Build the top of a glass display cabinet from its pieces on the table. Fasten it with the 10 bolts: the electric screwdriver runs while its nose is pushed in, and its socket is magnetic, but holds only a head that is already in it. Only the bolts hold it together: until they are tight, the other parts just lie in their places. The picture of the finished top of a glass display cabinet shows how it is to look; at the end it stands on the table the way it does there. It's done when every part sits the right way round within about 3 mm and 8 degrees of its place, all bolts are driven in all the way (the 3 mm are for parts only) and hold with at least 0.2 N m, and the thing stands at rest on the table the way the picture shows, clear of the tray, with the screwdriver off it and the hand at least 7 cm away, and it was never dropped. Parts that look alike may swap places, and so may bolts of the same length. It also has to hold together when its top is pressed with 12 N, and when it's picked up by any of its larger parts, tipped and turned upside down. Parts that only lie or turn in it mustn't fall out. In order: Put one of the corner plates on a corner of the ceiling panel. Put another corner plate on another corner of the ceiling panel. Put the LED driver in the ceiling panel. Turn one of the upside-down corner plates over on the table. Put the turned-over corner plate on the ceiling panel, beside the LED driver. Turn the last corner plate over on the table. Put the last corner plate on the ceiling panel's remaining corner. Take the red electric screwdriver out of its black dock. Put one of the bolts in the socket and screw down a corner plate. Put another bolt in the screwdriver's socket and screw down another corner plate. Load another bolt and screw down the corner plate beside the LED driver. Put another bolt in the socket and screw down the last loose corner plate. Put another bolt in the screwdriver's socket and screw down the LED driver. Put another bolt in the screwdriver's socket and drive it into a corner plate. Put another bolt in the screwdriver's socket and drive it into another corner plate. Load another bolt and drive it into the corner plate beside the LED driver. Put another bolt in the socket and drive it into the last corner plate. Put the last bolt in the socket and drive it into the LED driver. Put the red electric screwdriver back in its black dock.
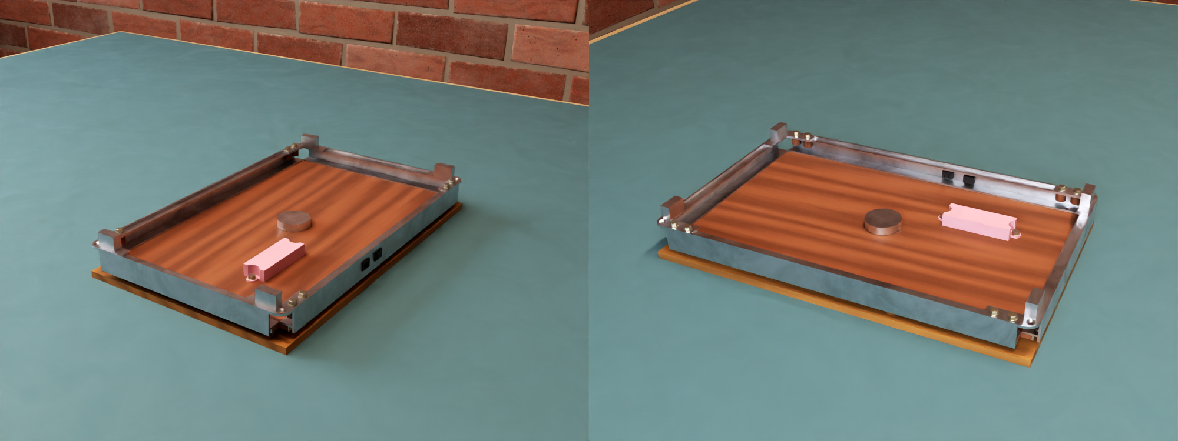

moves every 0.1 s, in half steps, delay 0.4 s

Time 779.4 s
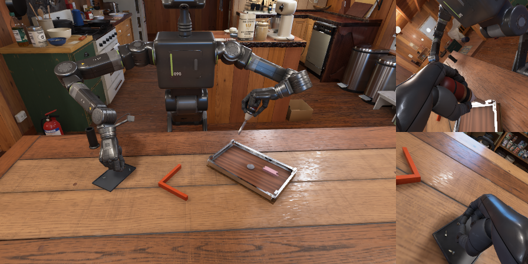C532 R424652425522597502509500400000t517540606i519552608m507545563r490543556l478542551e356581501 L556609468466594501589533468028t515476624i523433625m506433625r490457556l478458551e615595525

hold
R499490502499498497500 L496492500502498501500
R499468502500496491500 L483478494501496503500
R504452502502492481500 L461468488501490503500
R516456503506486474500 L433468481503482504500
R526466501507482468500 L411474473504476506500
R533470500508482464500 L401476466503474508500
R534470499508482464500 L400476463503472508500
R535474501508482464500 L401474466503472508500
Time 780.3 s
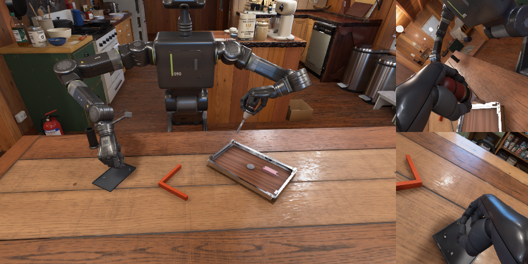C532 R425646425530595504512500401000t517540606i519552608m507545563r490543556l478542551e355578503 L551605466464593501590534473028t515476624i523433625m506433625r490457556l478458551e613596522

R534476503509482462500 L400474468503472508500i498517495
R534476503511482463500 L400476468503472508500
R535474501511482463500 L401476466502472510500
R537474502513482464500 L403478467500472509500
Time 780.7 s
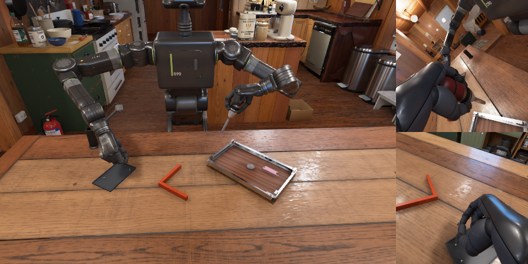C532 R431641426548587512523501403000t517540606i519552608m507545563r490543556l478542551e355578502 L534602460461592497592538488028t515476624i523433625m506433625r490457556l478458551e609600515

R539474503515482465500 L403476467500472509500e458502444
R539474501516482468500 L403474467500472509500
R536476499514484471500 L403474467498472508500
R532480502513486473500 L399476469497470510500
